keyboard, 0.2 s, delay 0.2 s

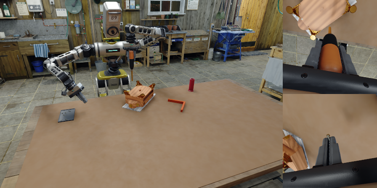R -390 566 1063, 56 83 0, -83 56 10, 2. L -73 325 1252, 0 100 0, -96 0 -28, 33. Base. Camera 1407, 0 44 90, 100 0 0

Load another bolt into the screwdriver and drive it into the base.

R> d23 r6 w20 k11 q11 l8 x2 L> a41 f1 s16 x33
